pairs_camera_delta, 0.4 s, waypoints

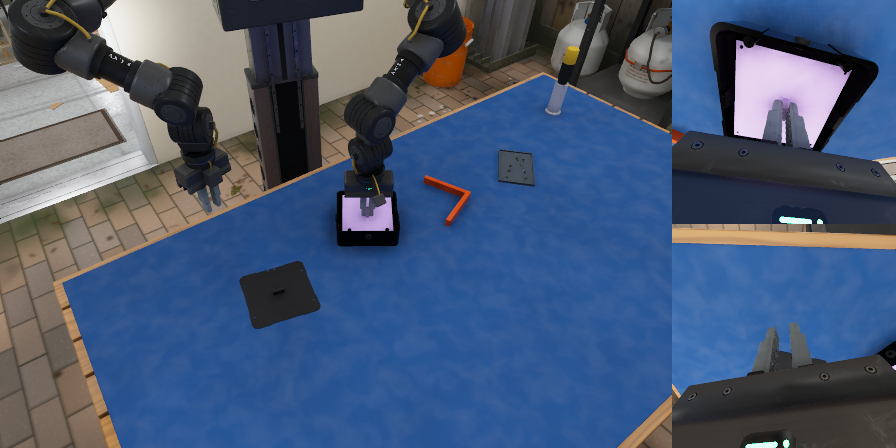R -282 -47 1117, 2 71 70, 66 -54 53, 16. L 77 -34 1210, 2 61 79, -100 0 2, 7. Base. Camera 873, -2 -72 -70

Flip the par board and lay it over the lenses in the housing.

R: position x=+0 y=+0 z=+0 | L: position x=+0 y=+6 z=+9 rotation rx=-7.1 ry=+0.1 rz=+0.0 grip=-7 | base forward=+0 left=+0 turn_left=+0.0
